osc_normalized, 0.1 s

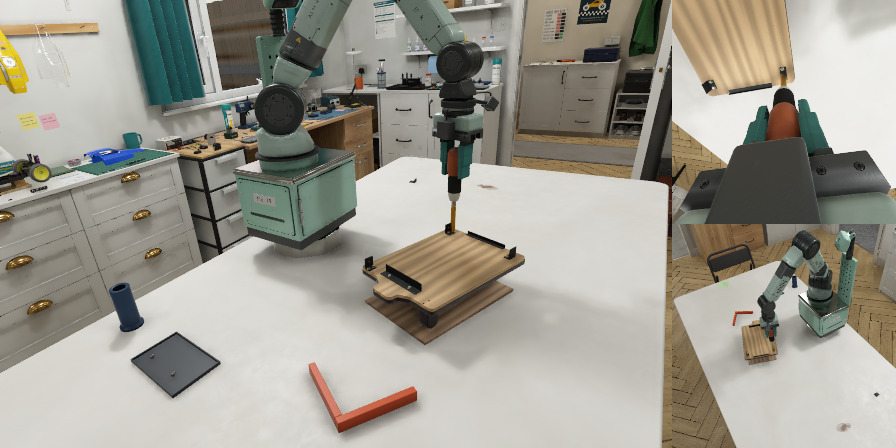R 398 76 235, 0 0 -100, -95 31 0, 34. Camera 717 -763 517, -57 71 -41, 80 59 -8

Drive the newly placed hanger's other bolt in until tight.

[0.000, 0.000, 0.000, 0.000, 0.000, 0.000, 0.48]
